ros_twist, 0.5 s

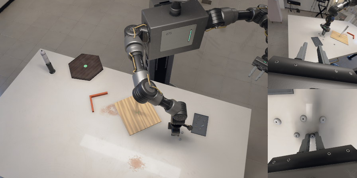R 543 -135 12, 0 0 -100, 93 -37 0, 18. L 439 387 273, 47 -81 -35, -86 -51 0, 33. Base. Camera 1056 -507 1402, -54 13 -83, 27 96 -3

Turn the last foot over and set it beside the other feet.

right_twist: {linear: {x: 0.003, y: -0.001, z: 0.002}, angular: {x: 0.00, y: 0.00, z: 0.00}}
right_gripper: {position: 0.030}
left_twist: {linear: {x: 0.000, y: 0.000, z: 0.000}, angular: {x: 0.00, y: 0.00, z: 0.00}}
left_gripper: {position: 0.033}
cmd_vel: {linear: {x: 0.000, y: 0.000}, angular: {z: 0.000}}
